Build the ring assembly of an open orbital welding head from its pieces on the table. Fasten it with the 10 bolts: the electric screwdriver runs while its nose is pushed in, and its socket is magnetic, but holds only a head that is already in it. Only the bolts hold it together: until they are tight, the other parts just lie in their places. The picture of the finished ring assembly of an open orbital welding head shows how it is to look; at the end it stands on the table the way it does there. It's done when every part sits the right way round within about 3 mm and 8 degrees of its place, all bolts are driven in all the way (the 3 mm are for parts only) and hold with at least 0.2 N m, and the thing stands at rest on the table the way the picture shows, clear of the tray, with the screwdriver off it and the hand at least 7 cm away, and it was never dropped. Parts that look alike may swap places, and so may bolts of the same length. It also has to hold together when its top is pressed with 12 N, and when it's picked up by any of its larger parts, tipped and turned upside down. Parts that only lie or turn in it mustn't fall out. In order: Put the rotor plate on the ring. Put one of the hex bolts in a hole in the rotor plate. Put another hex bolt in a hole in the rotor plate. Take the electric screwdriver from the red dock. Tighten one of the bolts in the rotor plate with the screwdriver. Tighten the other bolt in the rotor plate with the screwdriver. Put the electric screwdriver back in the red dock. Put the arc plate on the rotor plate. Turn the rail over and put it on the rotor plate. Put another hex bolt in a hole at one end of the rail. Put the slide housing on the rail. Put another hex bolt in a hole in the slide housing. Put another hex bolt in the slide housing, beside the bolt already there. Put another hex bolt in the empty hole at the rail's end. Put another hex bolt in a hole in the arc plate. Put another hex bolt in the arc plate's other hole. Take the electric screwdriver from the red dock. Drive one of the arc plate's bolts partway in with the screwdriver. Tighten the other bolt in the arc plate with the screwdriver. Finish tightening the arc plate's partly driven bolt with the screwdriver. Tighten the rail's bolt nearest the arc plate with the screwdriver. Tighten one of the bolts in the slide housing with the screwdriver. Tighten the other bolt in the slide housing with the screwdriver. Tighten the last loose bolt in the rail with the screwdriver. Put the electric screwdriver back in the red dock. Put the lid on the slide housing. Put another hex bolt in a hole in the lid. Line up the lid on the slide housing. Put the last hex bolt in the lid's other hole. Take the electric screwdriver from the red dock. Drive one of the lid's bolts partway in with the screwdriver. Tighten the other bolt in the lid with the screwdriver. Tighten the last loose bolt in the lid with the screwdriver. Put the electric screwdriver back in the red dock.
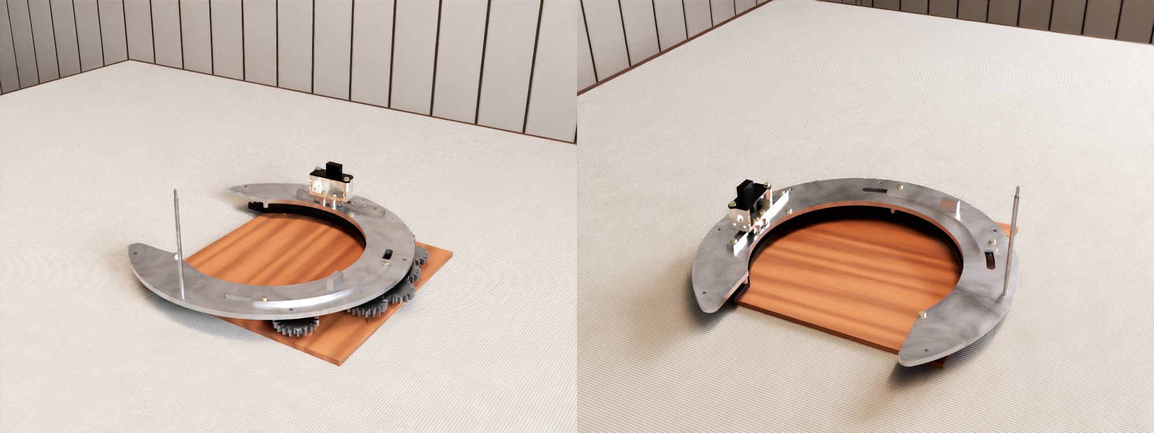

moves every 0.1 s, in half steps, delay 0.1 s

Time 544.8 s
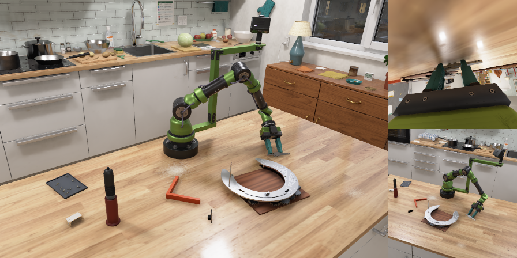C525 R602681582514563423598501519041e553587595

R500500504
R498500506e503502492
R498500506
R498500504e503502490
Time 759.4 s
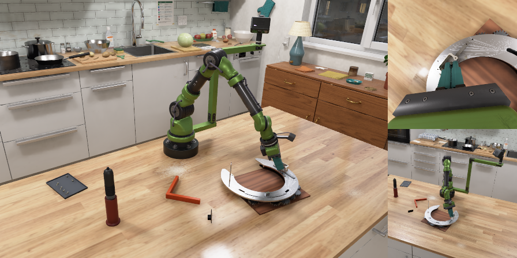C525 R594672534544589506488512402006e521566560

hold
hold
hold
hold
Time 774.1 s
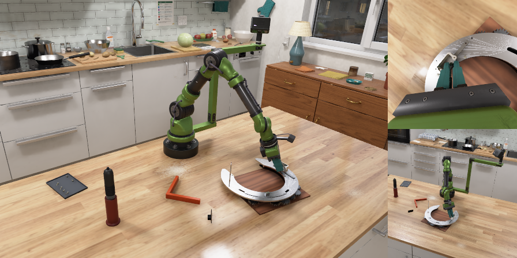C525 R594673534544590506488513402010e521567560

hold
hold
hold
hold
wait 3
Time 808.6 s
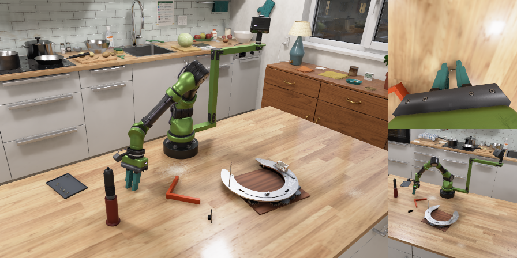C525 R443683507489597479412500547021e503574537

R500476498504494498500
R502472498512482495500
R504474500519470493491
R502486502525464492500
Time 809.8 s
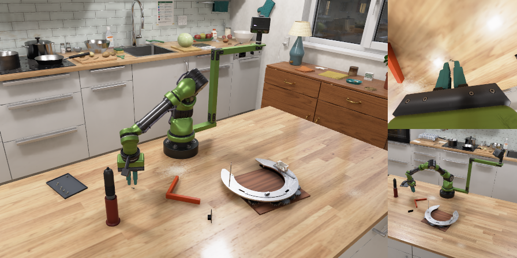C525 R444676508494597525402499481012e502581531

R504498500529458510500
R504500500527458514500
R504500500525458516500
R502498500525458518500
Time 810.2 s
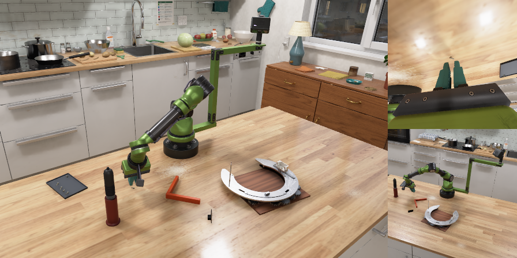C525 R445676508476588541413500450012e509587528

R502498500523460520500
R504498502520462522500
R504498502519464519500
R502500502515468517500
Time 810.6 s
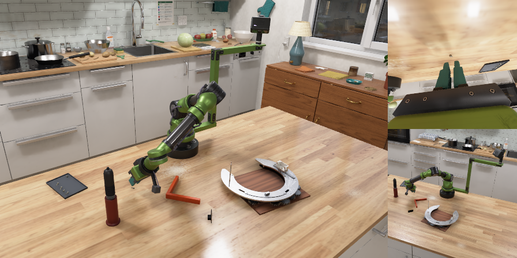C525 R446675508450574544433500426012e520592530

R500504502511474517500
R498508502507480515500
R498512504505486510500
R496512504502492504500
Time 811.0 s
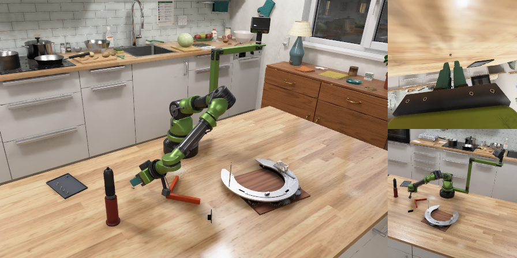C525 R446676508433563539450500413012e529597532

R498510504
R498506502
hold
R500500500
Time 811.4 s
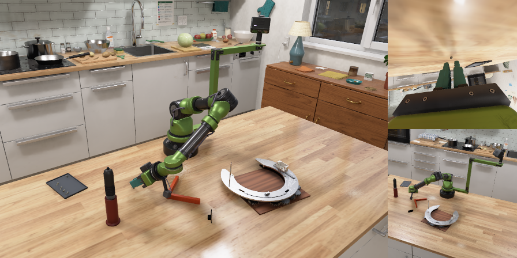C525 R445678509430562537453500412012e531599532

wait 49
R500502500
R498508500502498500500
R494512502502496500500
R492514503500494500500
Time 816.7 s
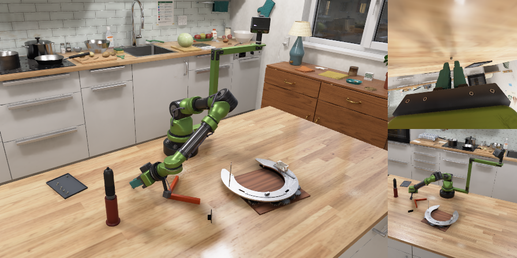C525 R445679509430562537454500411012e531599532

R494514504
R496510502500496500500
R498504502
R500502502
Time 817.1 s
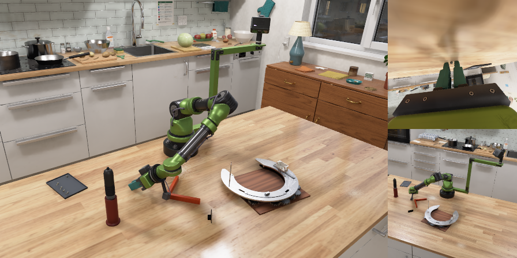C525 R443681509429561534457500410012e531601531

hold
R500500500500500500488
hold
hold
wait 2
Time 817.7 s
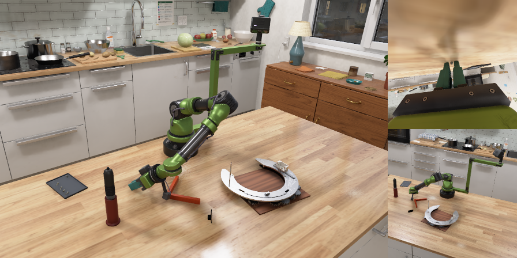C525 R443682510429561534457500410006e531601531

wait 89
R504492498
R508480495
R514460495498498496500
R520442498496496494500
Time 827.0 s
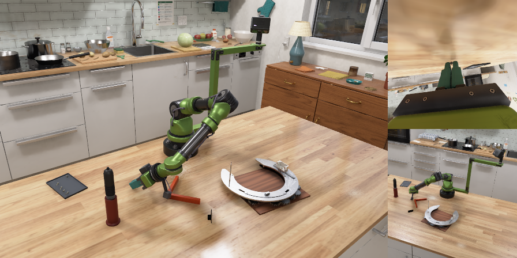C525 R444679509429561534457500410006e531599532

R526424500495494490500
R528414500495492486500
R530412500495490482500
R534412501493490481500
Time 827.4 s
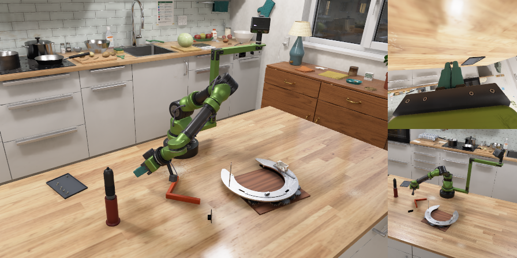C525 R450664509433569527462500408006e531584544

R546420498494490479500
R561434493494488477500
R573450488494488477500e467452562
R584462482496488480500
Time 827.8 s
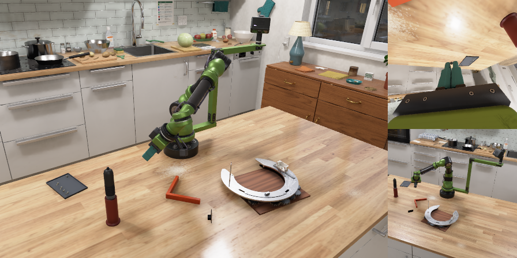C525 R460646508443580518471500404006e524568561

R590474477496488480500
R592484475496490480500
R594492475496490480500
R596498477498490480500
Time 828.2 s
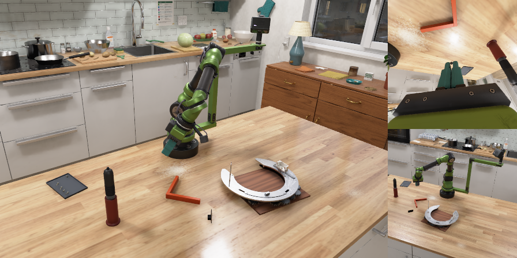C525 R479640503455589510479500402006e520562569

R596500483498490480500
R595502487497490482500
R595502493497490482500
R594502499497490482500
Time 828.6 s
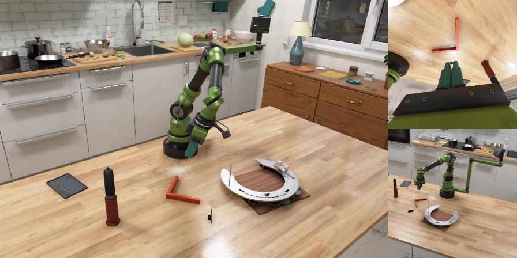C525 R501640499468594504487500401006e521562570

R594500503497492482500
R592500507499492482500
R591502513499490482500
R593502517499490484500
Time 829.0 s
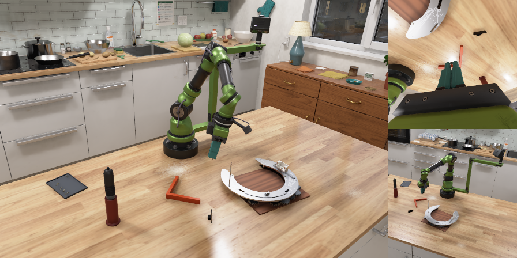C525 R522640499480598501494500400006e522562572

R595500521499492484500
R594502523501494484500
R594502527501492484500
R592500531499492486500
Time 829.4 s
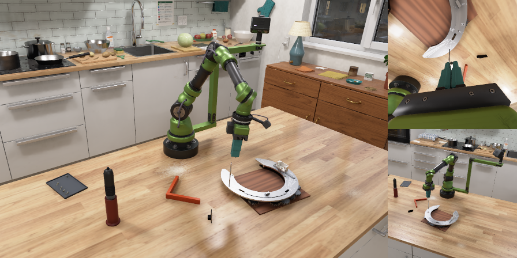C525 R543640503493600500500500400006e524563575

R592500533499492484500
R592504535501492484500
R592508535501492484500
R592510533501490484500
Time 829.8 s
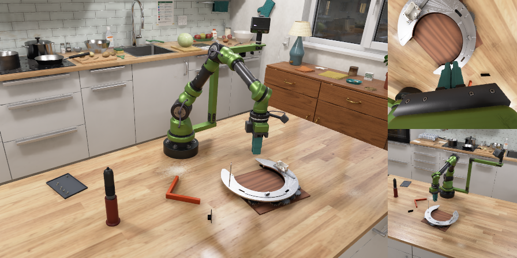C525 R563641510504600500506500400006e527564577

R590514531501490482500
R590520529504490480500
R586530527504490478500
R578540524504488476500
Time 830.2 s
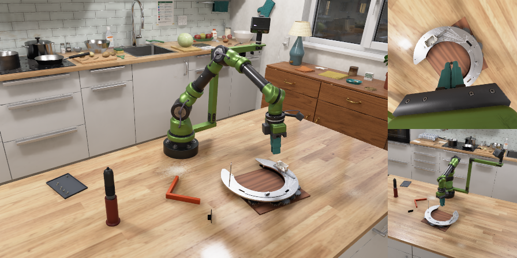C525 R584644517517599502514500401006e532567578

R565554517504488476500
R549568510504488476500
R534570503504488478500
R524566500505490482500e520526471
